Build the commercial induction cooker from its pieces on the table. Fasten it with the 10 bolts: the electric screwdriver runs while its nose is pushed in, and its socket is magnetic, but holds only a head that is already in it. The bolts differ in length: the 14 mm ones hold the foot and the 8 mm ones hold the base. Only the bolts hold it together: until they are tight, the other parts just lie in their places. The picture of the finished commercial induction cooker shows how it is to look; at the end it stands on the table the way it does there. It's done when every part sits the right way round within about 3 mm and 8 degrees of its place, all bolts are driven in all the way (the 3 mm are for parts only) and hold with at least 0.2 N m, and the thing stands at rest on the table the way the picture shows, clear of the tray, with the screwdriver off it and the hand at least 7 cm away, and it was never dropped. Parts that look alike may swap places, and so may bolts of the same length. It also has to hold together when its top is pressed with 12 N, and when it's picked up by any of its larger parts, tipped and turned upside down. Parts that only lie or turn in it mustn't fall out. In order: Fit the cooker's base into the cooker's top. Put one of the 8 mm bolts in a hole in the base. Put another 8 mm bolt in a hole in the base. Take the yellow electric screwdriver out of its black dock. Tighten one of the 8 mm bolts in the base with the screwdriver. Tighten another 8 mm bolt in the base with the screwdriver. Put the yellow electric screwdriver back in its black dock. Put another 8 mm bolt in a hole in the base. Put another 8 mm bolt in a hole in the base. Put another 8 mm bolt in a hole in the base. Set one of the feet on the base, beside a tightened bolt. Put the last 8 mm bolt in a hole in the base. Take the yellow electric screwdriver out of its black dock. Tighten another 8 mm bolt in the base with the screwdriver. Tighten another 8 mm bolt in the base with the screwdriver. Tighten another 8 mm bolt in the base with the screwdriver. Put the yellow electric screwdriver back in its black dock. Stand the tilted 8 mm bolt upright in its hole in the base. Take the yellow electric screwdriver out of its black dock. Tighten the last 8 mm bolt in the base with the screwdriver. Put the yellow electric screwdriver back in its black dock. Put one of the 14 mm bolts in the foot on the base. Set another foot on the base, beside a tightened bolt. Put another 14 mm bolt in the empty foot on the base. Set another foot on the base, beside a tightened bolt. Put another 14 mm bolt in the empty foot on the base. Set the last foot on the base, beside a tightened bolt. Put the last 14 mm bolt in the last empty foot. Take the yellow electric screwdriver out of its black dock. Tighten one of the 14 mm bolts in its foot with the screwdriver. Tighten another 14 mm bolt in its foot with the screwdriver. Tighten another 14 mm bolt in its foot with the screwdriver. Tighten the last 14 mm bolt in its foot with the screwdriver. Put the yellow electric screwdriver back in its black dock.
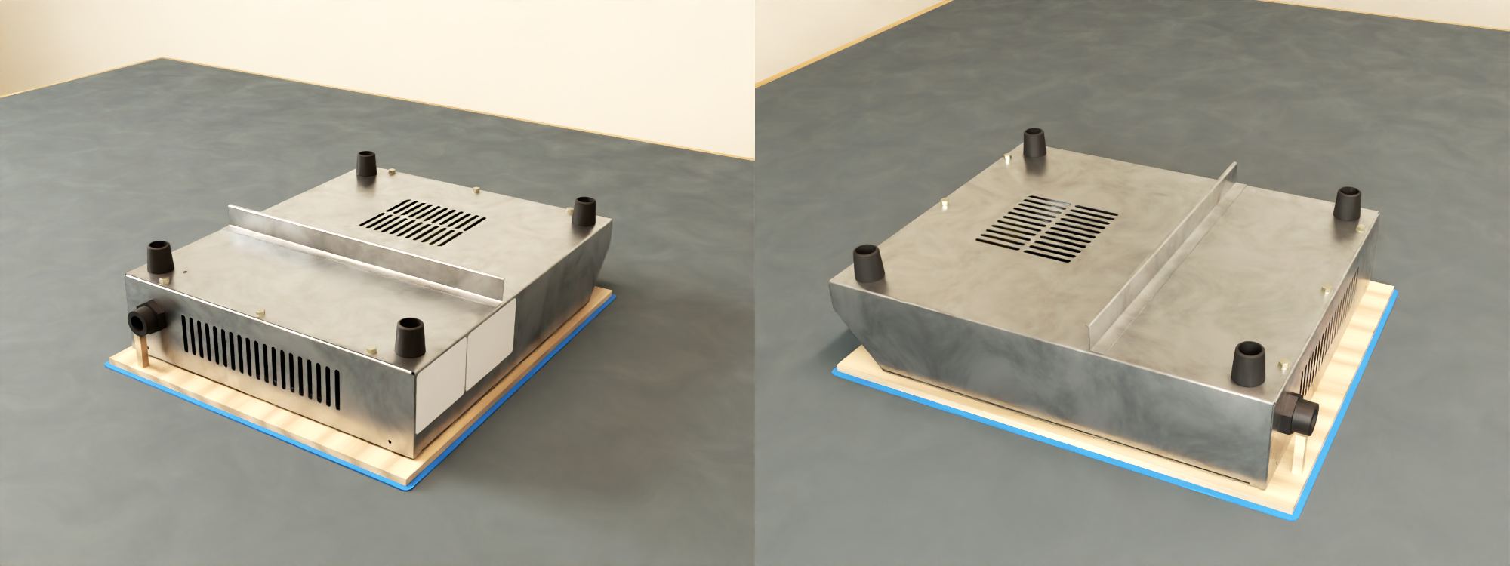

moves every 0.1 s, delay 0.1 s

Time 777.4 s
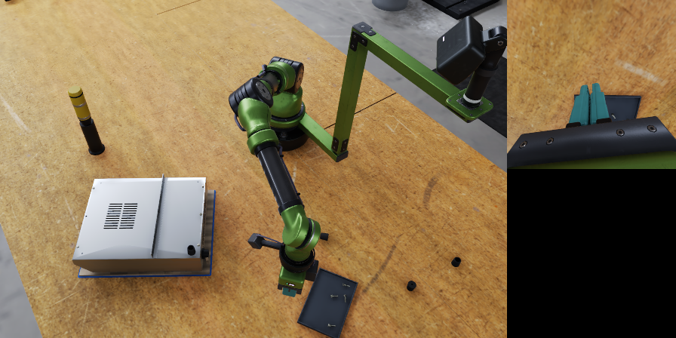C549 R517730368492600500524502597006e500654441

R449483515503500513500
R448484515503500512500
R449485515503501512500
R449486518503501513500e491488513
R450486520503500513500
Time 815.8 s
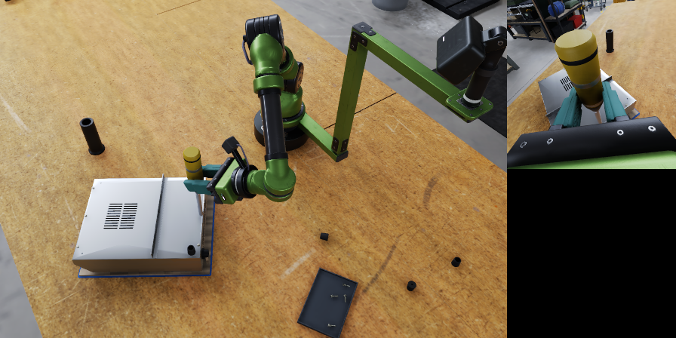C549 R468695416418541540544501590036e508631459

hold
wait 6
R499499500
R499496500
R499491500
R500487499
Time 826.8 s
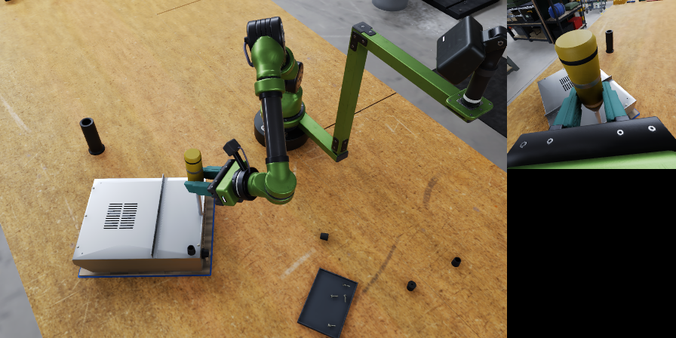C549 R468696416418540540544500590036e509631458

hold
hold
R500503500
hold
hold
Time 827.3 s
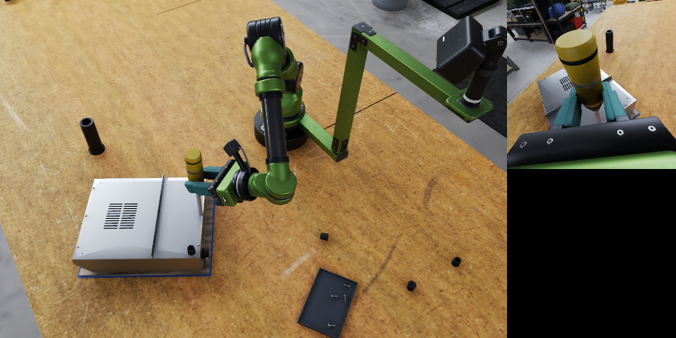C549 R468696416417540540544500590036e509632458

hold
hold
hold
hold
R501504499
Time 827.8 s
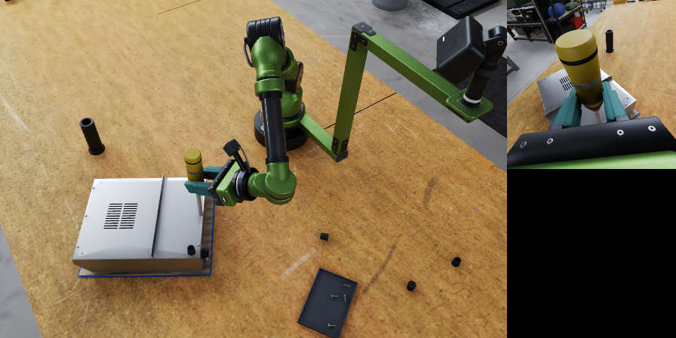C549 R468696416417540540544500590036e509632458

hold
hold
R500503500
hold
hold
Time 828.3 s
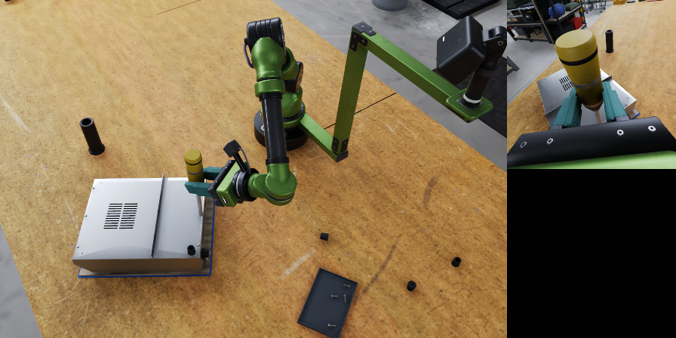C549 R468696416417539540544500590036e509632458

hold
hold
R501504500
hold
hold
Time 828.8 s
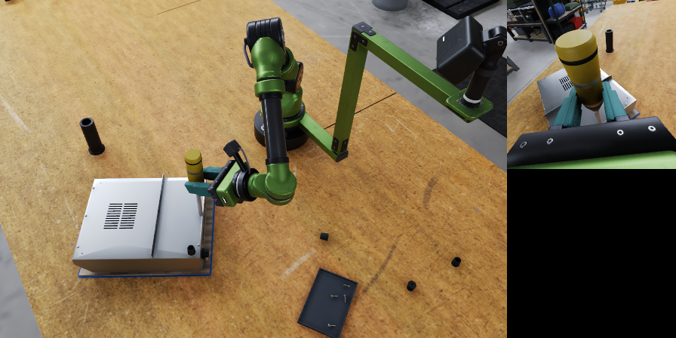C549 R468697416417539540544501590036e509632458

R500504500
hold
hold
hold
hold
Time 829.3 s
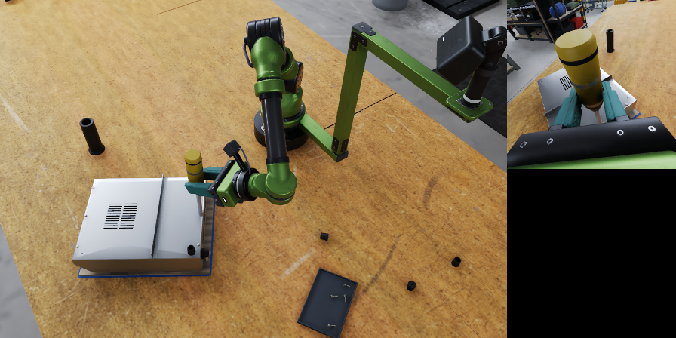C549 R468697416417540540544500590036e509632458

hold
hold
hold
hold
hold
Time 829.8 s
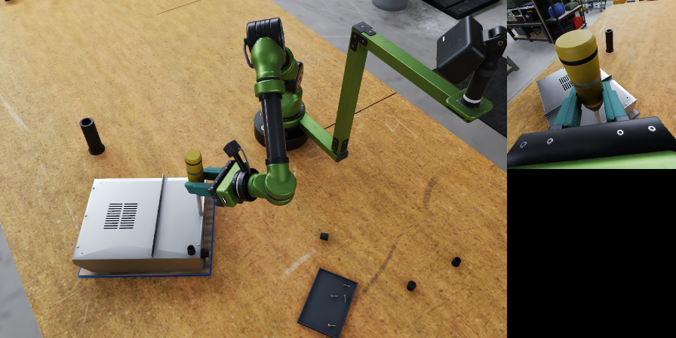C549 R468697416417540540544500590036e509632458

hold
hold
hold
hold
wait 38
R500500500
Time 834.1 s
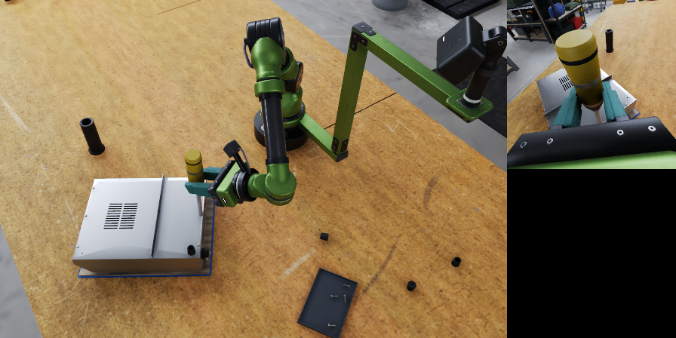C549 R468697416417540540544500590036e509632458

R500496501
R499492501
R499489501
R500486502
R501488504500501500500
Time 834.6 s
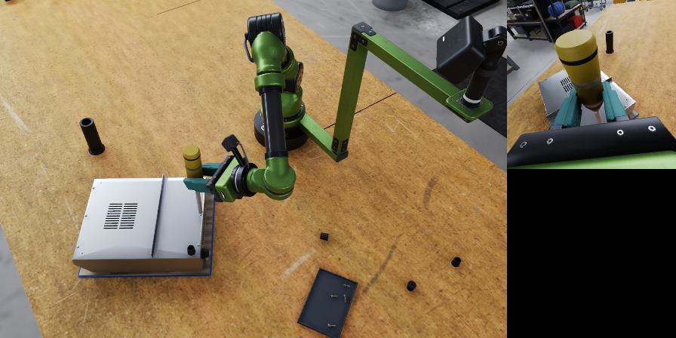C549 R468692416418541540544501590036e510630461

R501490509500503500500
R501492515500505500500
R501494524500508500500e497493512
R502495531500510500500
R504495535500511500500
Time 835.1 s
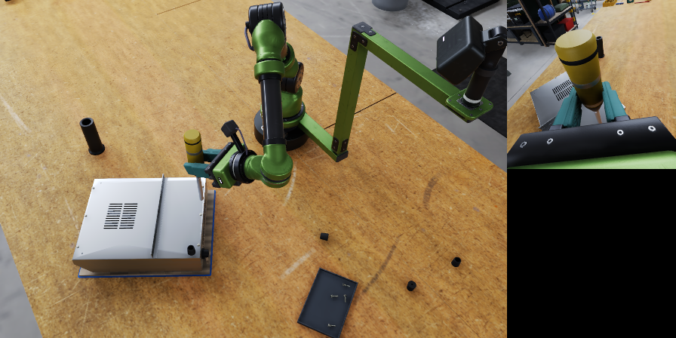C549 R469689427423541549554501584036e510626466

R505497534500511500500
R503500528501509500500
R501501520501506501500
R501502511501504501500
R501502505
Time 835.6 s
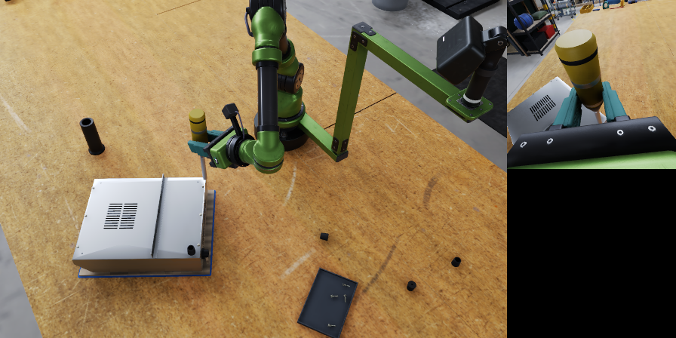C549 R470689440431541559565501576036e510623471

hold
hold
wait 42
R499499499
R496500496
R494500493
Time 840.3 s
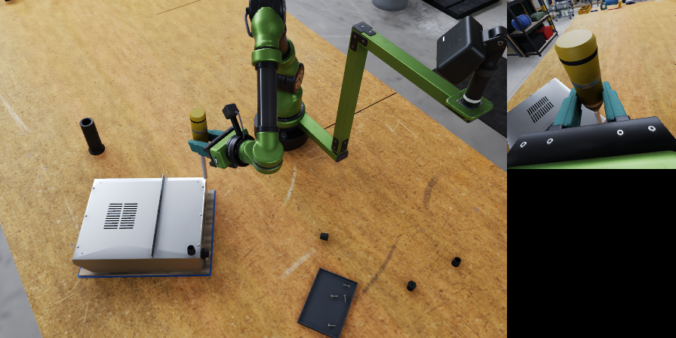C549 R470689440431541560565500576036e510623471

R495503494
R498507497
R500509500
R500509500
R500508500
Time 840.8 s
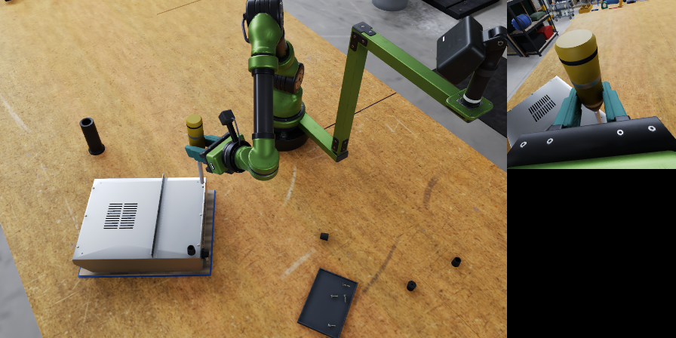C549 R468692438431540560565500576036e508625468

R500506500
R500503500
R500502500
R500502499500500500500
R500502499
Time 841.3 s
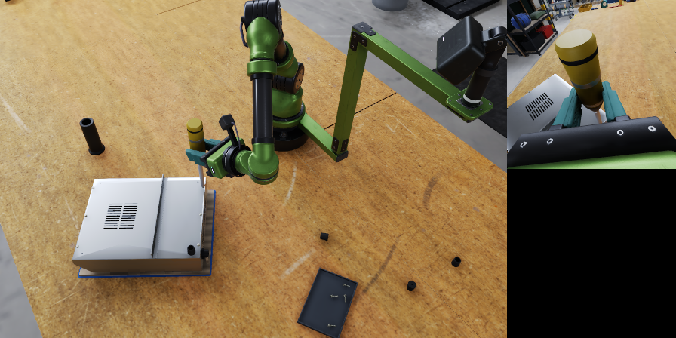C549 R468695438431540560565500576036e508626467

R500503499
R501505499
R501505499
R501505499
hold
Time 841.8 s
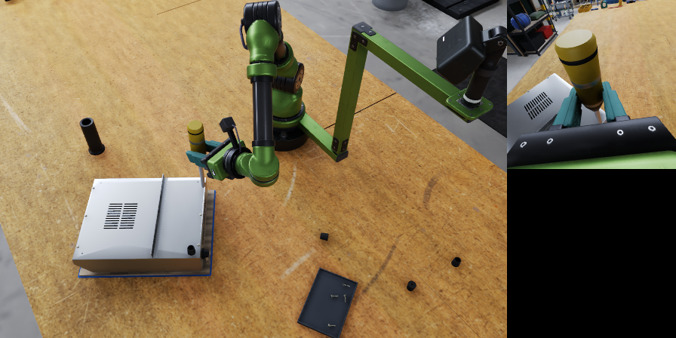C549 R468696438431540560566499576036e507627466

R500504499
hold
hold
R500505500
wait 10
R499505500
hold
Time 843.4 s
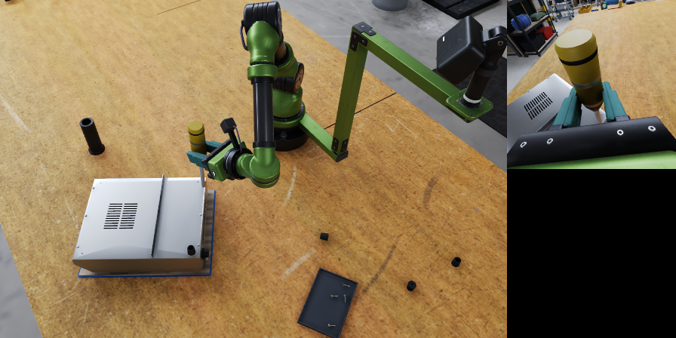C549 R468696438431539561566499576036e507627466

hold
R499506500
hold
R500506500
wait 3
R499507500
hold
R499508500
R500508500
hold
hold
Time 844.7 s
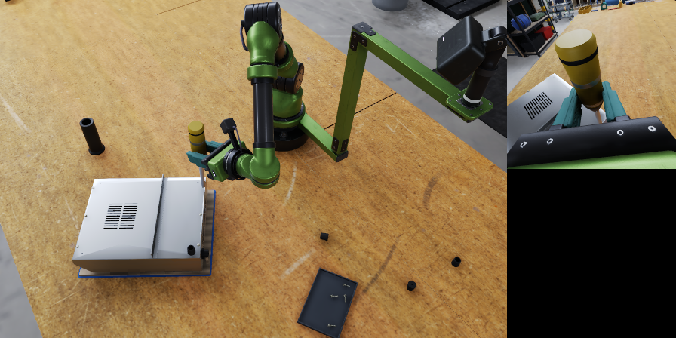C549 R469696438431539561566499575036e508627465

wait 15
R499506500
R499504501
R499501501
R499497502
R500492501
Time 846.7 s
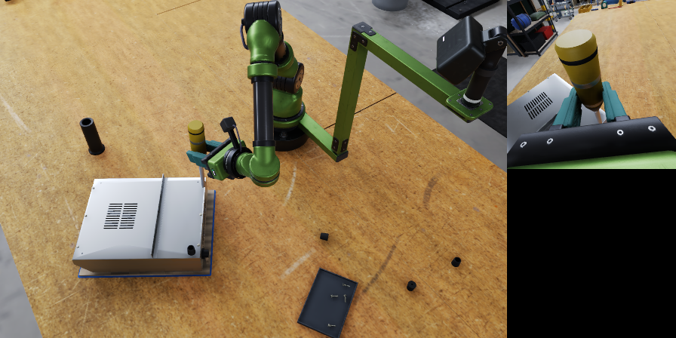C549 R468695438431540560565500576036e508626466

R500489501
R500485501
R501485501
R503490504
R504496506
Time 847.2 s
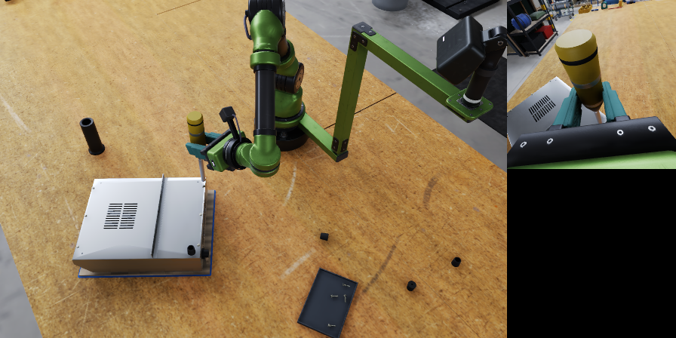C549 R469689439431541560565500576036e510623471

R504499505
hold
hold
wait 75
R499499500
R494499499500499500500
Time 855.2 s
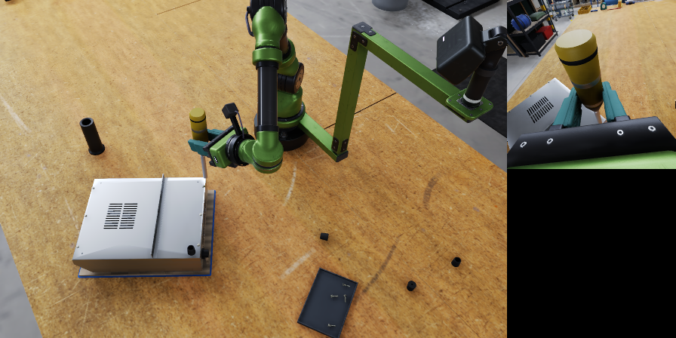C549 R470689440431541560565500576036e510623471

R487498499
R475498499500498500500
R464497498499496500500
R456496498499495500500e486500507
R451494498499494500500
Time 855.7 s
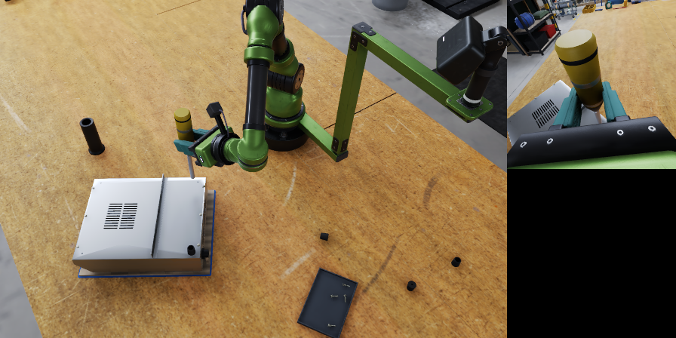C549 R459688440429541557563500578036e508623472

R449495499500493500500
R448496499500493501500
R447496500500493501500
R448496500500493500500
R448498500500494500500
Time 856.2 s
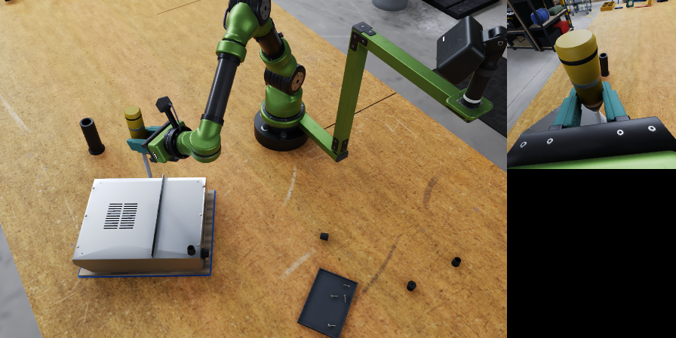C549 R429686439423542547552500585036e498625475

R449499500500494501500
R453500500501494501500
R458501500501495501500e480509501
R467502500500496501500
R476504499500497501500
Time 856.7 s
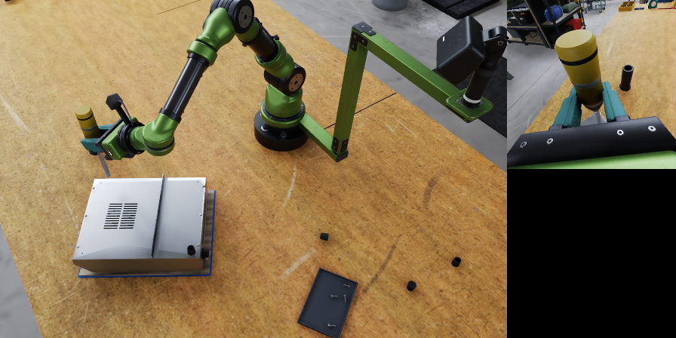C549 R404687439418541540544500590036e488629475

R486504498
R493503499
R497501500
hold
hold
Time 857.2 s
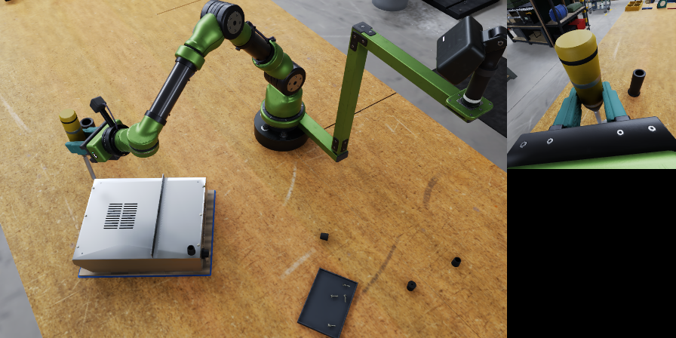C549 R398689439417541539542500591036e486631474

hold
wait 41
R499500497
R497500492
R496502492
R497505495
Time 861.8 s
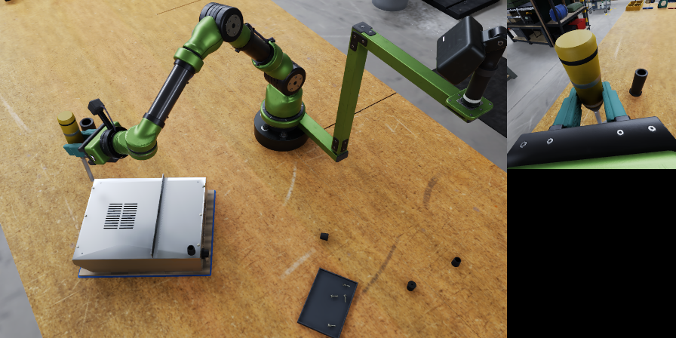C549 R397689437417541539542500591036e485632473

R499507498
R500508499
R500508500
R500507500
R500504500
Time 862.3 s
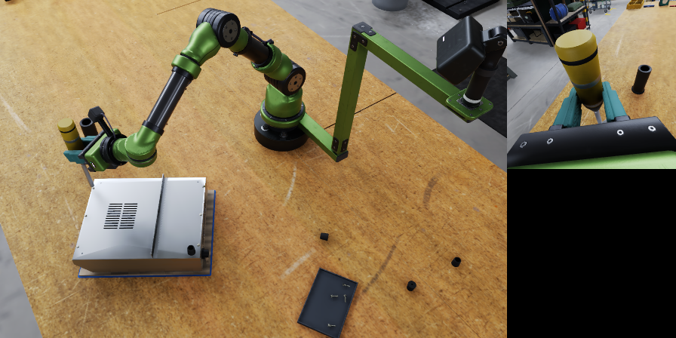C549 R397693436417541539542500591036e483634471

hold
hold
R500500500
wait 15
R500500500
R500501500
R500501500
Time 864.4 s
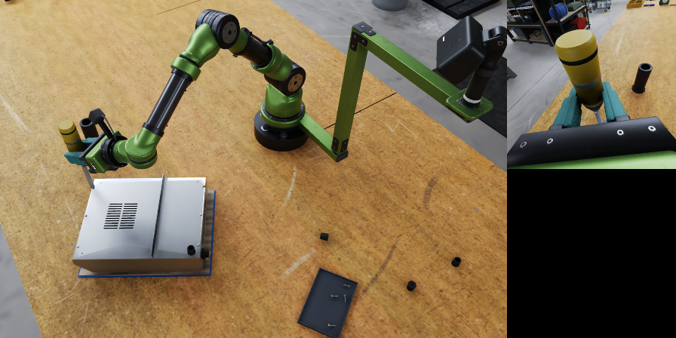C549 R397694436417541539542500591036e483635471

R500501500
hold
hold
hold
hold
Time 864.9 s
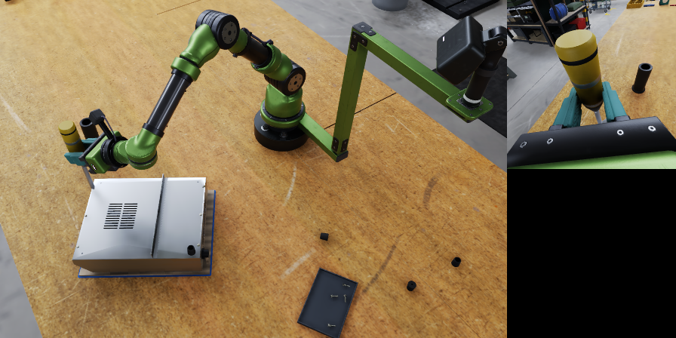C549 R397695436417541539542500591036e483635471

hold
hold
hold
hold
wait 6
R500498500
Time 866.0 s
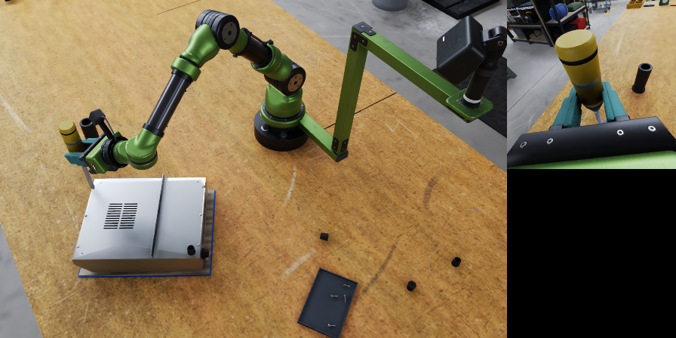C549 R397695436417540539542500591036e483635471

R500495500
R500490500
R500487501
R501487502
R502489503
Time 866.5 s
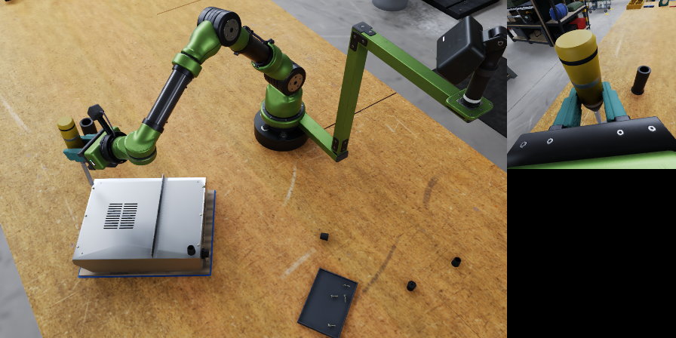C549 R397691436417541539542500591036e484634472

R503493505
R503497507
R502499505
R501499502
hold
